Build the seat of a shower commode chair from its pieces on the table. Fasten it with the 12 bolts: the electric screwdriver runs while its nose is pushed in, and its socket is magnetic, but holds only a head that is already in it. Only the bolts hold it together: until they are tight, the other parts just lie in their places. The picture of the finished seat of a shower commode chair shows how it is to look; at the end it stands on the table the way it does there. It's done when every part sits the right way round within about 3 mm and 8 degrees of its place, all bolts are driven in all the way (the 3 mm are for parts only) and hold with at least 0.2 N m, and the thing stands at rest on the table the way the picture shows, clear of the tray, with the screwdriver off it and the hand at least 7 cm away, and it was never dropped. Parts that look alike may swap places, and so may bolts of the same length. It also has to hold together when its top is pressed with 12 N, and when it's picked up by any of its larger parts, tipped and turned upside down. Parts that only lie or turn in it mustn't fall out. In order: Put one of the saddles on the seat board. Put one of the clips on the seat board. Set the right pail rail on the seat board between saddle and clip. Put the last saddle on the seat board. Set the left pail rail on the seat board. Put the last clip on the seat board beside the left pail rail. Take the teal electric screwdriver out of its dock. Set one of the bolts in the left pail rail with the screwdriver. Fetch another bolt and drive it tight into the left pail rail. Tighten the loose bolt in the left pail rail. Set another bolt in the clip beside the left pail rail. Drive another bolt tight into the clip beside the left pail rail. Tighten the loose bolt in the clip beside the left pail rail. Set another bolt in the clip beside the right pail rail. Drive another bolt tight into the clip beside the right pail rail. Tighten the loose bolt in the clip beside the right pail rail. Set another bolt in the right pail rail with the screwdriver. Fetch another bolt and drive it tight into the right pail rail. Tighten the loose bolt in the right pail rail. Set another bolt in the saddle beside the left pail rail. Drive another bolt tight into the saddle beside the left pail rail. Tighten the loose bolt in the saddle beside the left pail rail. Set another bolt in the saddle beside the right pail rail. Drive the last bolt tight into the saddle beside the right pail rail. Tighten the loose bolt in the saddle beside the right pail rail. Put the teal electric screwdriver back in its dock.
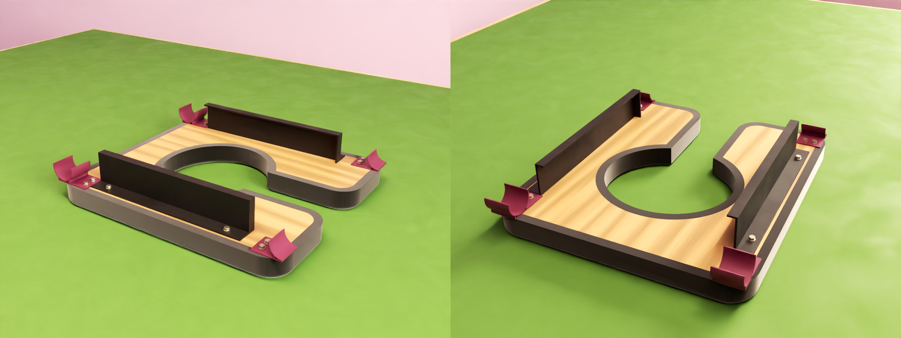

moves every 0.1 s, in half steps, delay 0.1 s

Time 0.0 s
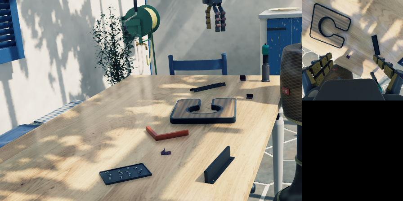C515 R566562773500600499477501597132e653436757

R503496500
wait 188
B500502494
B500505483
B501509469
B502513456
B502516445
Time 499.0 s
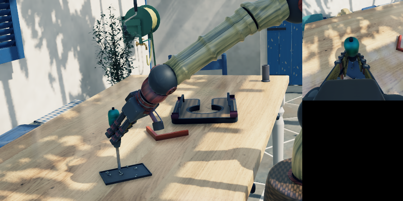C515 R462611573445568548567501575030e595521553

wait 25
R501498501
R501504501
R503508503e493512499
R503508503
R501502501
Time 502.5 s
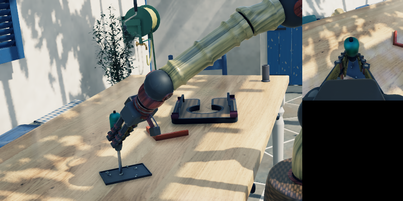C515 R463614573452568555576501565030e591524552

R510498493500544500500
R511498491499544501500
R511498491499544501500
R510498493499544499500
R508498494499538499500
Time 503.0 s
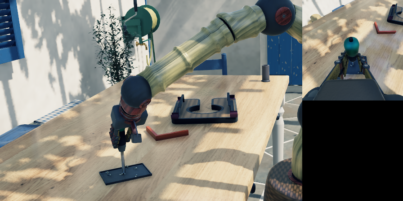C515 R465614570477568569596502530030e577527547

R507498496500528500500
R507492498500516500500
R504484501497508497500
R491480516485504489500
R478484532472506477500
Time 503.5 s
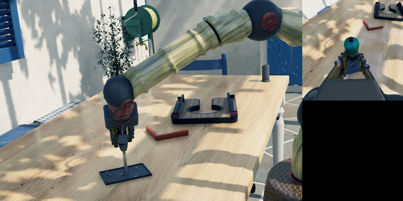C515 R466613569492570571599499511030e568529544

R469494551457506470500
R468506561447502469500
R475512565443498477500
R485516566440494485500
R492520561438490497500
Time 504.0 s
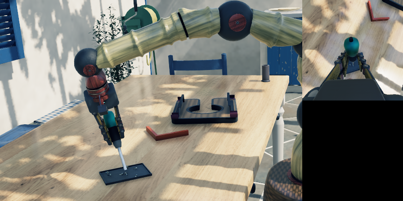C515 R458615583514593534597480514030e553530555

R498524555438490505500
R502526545447490513500e500520568
R505524535455490519500
R506514522471492514500
R505502510
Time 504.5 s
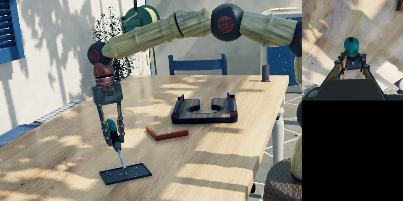C515 R458623595506599487595498530030e552532573

R501498501499500501500
hold
hold
hold
hold
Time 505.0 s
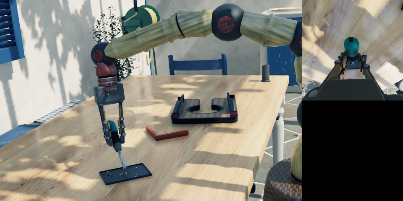C515 R458623596505599484595500530030e553533575

hold
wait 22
R503498497499494507500
R503500494498486514500
R503500494495482517500
R503502497494484519500
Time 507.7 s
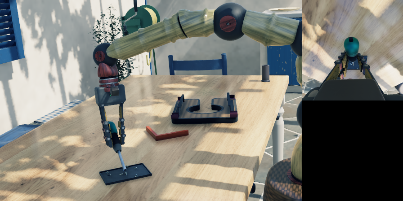C515 R458624595501599484594505535030e555532574

R503504500493488516500
R504502498496492510500
R503496497499496507500
R505494494
R505494494
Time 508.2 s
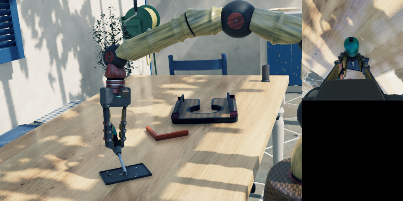C515 R458626594491597479588517543030e560531574

R504496496
R504500496
R506500497
R504498498501502496500
R503496497503506491500
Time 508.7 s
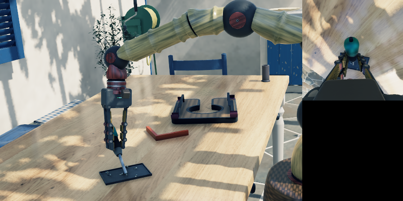C515 R458626592491597479588517544030e561530573

R500496494508512483500
R501496493512518473500
R498496493513522466500
R498498493513524466500
R500498494514524467500
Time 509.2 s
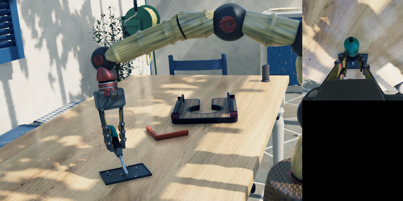C515 R458626591508599486595497532030e551533573

R503496494513522468500
R504496493508514483500
R505496494501502499500
R510496495495488517500
R511496497490480529500
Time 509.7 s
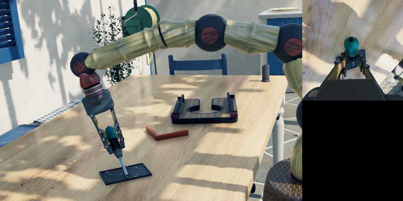C515 R458626589525596491595477519030e543537572

R510496498488476533500
R506496497488476533500
R505496494491480527500
R507496493494488519500
R505496494496494510500
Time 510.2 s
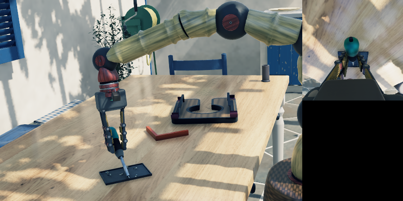C515 R460626587501599483592505539030e557530571

R504496493
R505494494
hold
R507492496
R505490494
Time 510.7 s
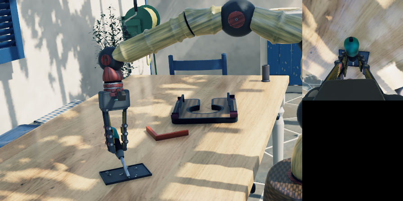C515 R460626587498599483591508540030e559529571

hold
R504492496
R503492500
R501490501
R497484506
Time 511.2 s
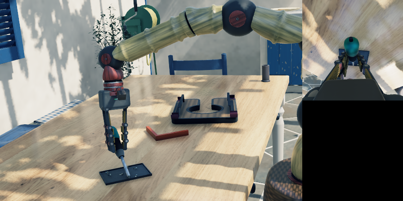C515 R460625586498599483591508540030e559529570

R492478512
R486476512
R483478509e480514506
R490484505
R497490503
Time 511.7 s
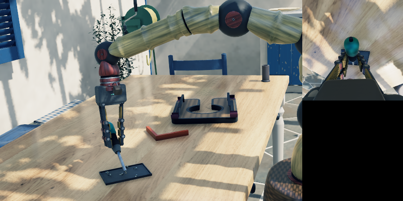C515 R457621588499598482591508540030e557530572

hold
hold
hold
hold
hold
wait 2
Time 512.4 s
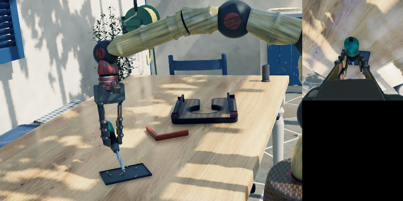C515 R456621588499598482591508540030e556530572

hold
hold
hold
hold
hold
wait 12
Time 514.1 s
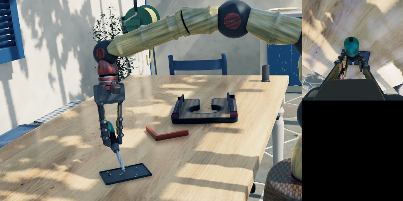C515 R456621588499598482591508540030e556530572

hold
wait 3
R506492503
R510484507503506500500
R520474516505512494500
R535462527508518491500
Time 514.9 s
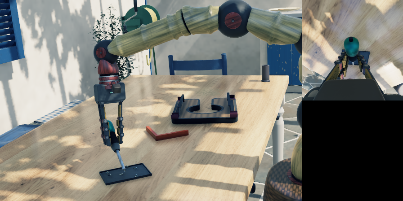C515 R457620589499599483592508538030e557530572

R548458539511524488500
R561456552512528487500
R569456561511528485500
R572458564511528485500
R573462565512528487500
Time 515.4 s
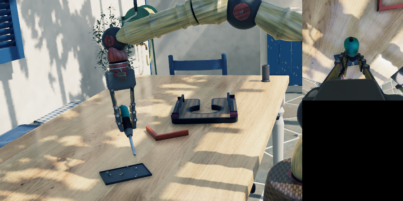C515 R470611599506599491598496518030e564524572

R576468568514528485500
R576470571514526485500e520496511
R576470571512526487500
R577470567512526487500
R579472565514526488500
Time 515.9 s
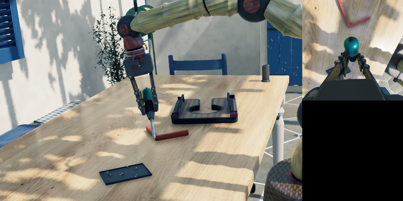C515 R489603617516599499598484492030e573520574

R580474564515526487500
R580474564514526488500
R579474562514526488500
R577474564515528487500
R577476564515528487500
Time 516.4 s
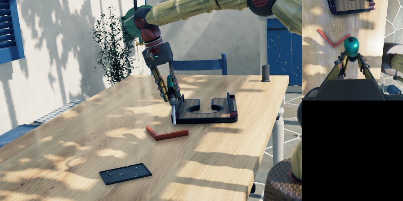C515 R512597635528596506590476464030e581516576

R579480562515526487500e509506514
R580480564517526488500
R580478567518528487500
R579478568518530487500
R576480568518530487500
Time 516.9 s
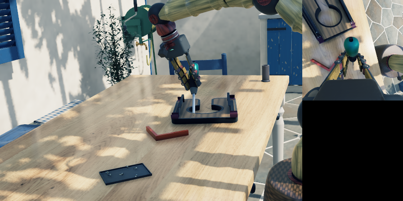C515 R530592651539592510577474442030e585516578

R577482567521530487500
R580486567522530485500
R582490568522532485500
R582494568523536484500
R577498567528538482500
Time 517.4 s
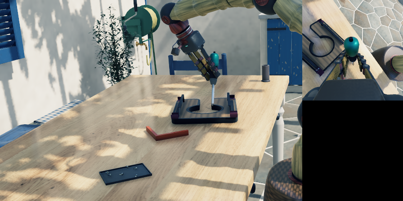C515 R551589669553584512554478418030e586517584

R572508564530538479500
R563520556530538479500e480540547
R548532542528534482500
R532540527522526485500
R517542511514516491500
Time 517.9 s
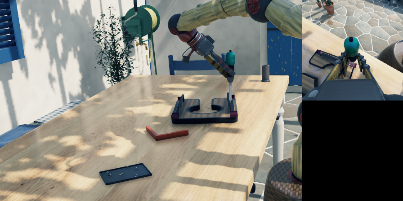C515 R568594684569571510520495402030e583525595

R507540501507508496500
R503532497
R500522497
R500512497
R500504497
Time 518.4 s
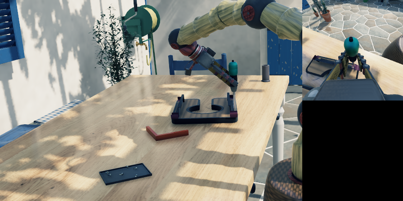C515 R571604686573567509512500401030e580529599

hold
R503496497
hold
hold
hold
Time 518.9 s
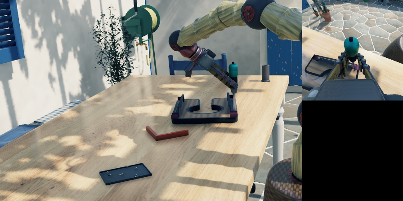C515 R571605686573568509512500401030e580529599

hold
hold
hold
hold
hold
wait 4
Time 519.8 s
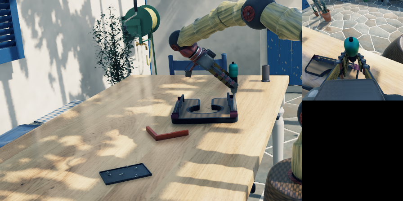C515 R571605686573568509512500401030e580529599

hold
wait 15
R501496499
R501498499503500500500
R503500497
R503500497
